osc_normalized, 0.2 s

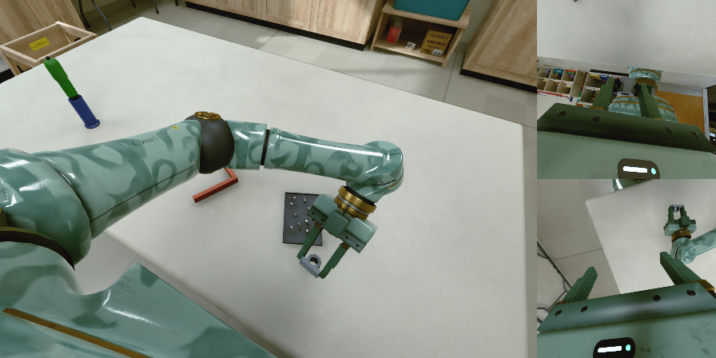R 369 -183 467, 1 0 -100, 0 100 0, 110. L 334 55 111, -69 16 -71, -22 -98 0, 41. Base. Camera 133 37 602, 53 31 -79, 50 -87 0

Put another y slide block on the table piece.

[0.000, 0.000, 0.000, 0.000, 0.000, 0.000, -1.00, 0.018, 0.049, 0.006, -0.008, -0.069, 0.083, 0.43, 0.000, 0.000, 0.000]
